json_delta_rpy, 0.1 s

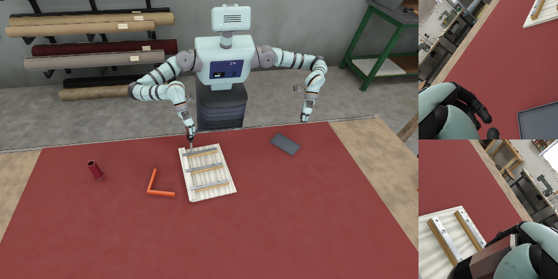R 511 -242 198, 3 -1 -100, 94 34 3, 25, tips 12 19 105, 18 59 105, 3 56 105. L 472 341 171, 0 0 -100, -94 34 0, 2, tips 15 -29 91, 15 -51 91, 6 -36 63. Base. Camera 1252 -260 981, -66 10 -75, 14 99 1

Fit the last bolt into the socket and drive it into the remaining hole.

{"right": {"grip": 0.13}, "left": {"position": {"x": -0.3, "y": 0.2, "z": 0.1}, "grip": 0.03}}
